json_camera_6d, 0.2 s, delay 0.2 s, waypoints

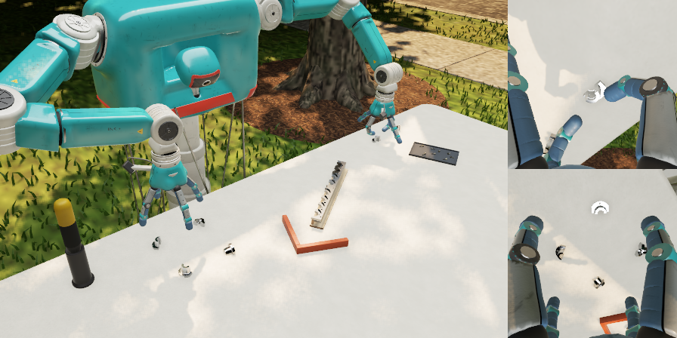R -186 91 997, 0 85 53, 78 -32 53, 126, tips 0 -73 123, 72 0 123, 0 72 123, -72 0 123. L 434 -125 1531, -1 85 53, -86 27 -44, 38, tips 0 25 111, 96 0 109, 0 -26 111, -96 0 108. Base. Camera 734, 0 -85 -53
{"right": {"position": [-0.186, 0.091, 0.997], "rotation": [-0.621, -0.414, 0.665, 0.784, -0.325, 0.529], "gripper": 0.126, "thumb": [0.000, -0.073, 0.123], "index": [0.072, 0.000, 0.123], "middle": [0.000, 0.072, 0.123], "ring": [-0.072, 0.000, 0.123]}, "left": {"position": [0.434, -0.125, 1.531], "rotation": [0.513, 0.455, -0.727, -0.858, 0.267, -0.438], "gripper": 0.038, "thumb": [0.000, 0.025, 0.111], "index": [0.096, 0.000, 0.109], "middle": [0.000, -0.026, 0.111], "ring": [-0.096, 0.000, 0.108]}, "base": [0.000, 0.000, 0.000]}

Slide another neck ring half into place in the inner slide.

{"right": {"position": [-0.185, 0.091, 0.997], "rotation": [-0.619, -0.414, 0.667, 0.785, -0.324, 0.528], "gripper": 0.126, "thumb": [0.000, -0.073, 0.123], "index": [0.072, 0.000, 0.123], "middle": [0.000, 0.072, 0.123], "ring": [-0.072, 0.000, 0.123]}, "left": {"position": [0.434, -0.119, 1.532], "rotation": [0.515, 0.453, -0.727, -0.857, 0.271, -0.439], "gripper": 0.037, "thumb": [0.000, 0.024, 0.111], "index": [0.096, 0.000, 0.109], "middle": [0.000, -0.025, 0.111], "ring": [-0.096, 0.000, 0.109]}, "base": [0.000, 0.000, 0.000]}
